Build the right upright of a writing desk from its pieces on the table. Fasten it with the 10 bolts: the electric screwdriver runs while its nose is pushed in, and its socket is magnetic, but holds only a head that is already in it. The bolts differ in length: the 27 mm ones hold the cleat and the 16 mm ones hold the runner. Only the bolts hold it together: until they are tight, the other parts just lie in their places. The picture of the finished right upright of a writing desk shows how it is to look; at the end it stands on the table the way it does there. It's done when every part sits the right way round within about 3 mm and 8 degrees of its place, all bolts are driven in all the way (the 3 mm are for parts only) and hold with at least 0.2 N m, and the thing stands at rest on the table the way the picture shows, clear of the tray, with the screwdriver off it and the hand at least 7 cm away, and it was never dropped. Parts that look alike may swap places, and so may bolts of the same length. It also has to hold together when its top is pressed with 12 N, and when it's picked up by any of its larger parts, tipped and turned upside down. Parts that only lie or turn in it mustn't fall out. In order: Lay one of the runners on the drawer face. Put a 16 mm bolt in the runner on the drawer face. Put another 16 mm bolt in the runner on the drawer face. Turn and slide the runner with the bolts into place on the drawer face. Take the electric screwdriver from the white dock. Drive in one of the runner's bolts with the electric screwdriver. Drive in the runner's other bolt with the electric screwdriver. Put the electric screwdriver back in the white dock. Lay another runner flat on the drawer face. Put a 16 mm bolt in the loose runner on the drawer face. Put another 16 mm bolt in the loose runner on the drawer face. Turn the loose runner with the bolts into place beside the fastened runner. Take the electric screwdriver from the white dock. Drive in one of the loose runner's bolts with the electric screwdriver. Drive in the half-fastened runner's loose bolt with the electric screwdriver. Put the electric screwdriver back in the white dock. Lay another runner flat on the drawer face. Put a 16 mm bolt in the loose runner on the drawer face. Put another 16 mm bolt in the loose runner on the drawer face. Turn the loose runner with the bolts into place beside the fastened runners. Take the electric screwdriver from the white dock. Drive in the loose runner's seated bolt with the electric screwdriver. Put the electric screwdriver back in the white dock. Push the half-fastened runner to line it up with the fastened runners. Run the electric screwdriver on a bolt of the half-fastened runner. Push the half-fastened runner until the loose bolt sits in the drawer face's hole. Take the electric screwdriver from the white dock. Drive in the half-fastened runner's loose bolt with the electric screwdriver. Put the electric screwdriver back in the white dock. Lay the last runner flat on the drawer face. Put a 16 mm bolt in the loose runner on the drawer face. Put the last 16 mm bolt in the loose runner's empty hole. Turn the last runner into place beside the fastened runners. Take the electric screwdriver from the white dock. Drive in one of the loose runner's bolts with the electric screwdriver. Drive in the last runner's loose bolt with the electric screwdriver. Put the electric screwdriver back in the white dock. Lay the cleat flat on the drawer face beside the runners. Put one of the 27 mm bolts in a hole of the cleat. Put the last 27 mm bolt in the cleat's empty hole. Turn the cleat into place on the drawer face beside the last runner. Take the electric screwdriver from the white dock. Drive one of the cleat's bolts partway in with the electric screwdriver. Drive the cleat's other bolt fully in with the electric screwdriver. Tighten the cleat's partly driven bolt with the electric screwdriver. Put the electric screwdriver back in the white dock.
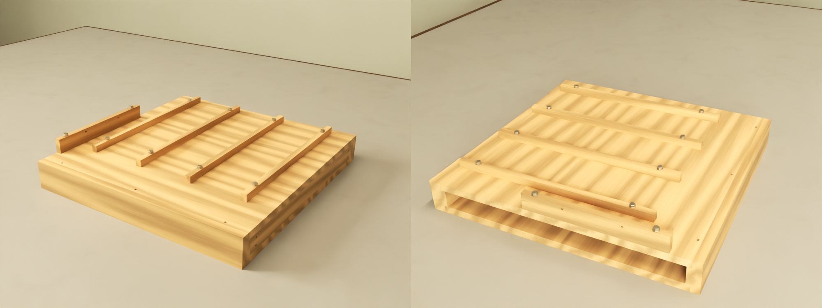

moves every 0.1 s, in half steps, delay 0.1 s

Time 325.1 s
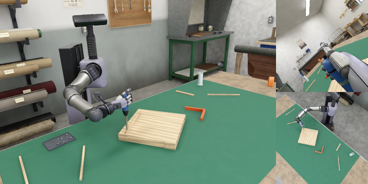C522 R481606512527487596596494472000t558579566i518544578m504539576r490541574e402610535

hold
hold
hold
hold
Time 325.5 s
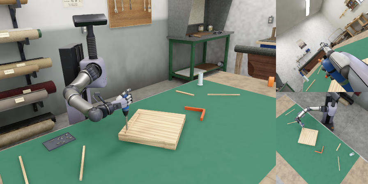C522 R481606512527488596596494472000t558579566i518544578m504539576r490541574e402610535

R501506498e497508501
R500508500
R501508498i500497494m500498493r500498495
hold
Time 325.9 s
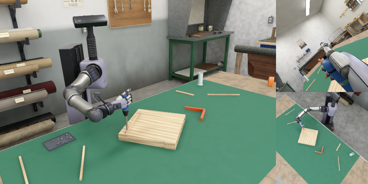C522 R481606512526488596596494473000t558579566i518543579m504538576r490540574e402611535

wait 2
Ri500497494
hold
Rr500498495
hold
R501500498
R501486498e497480501
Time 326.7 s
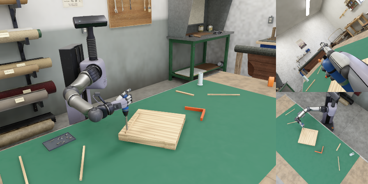C522 R481606512527488596596494472000t558579566i518542578m504537575r490539574e402611535

R500470500e497464501
R500460500e497454501
R499458502
Ri500497494r500498495
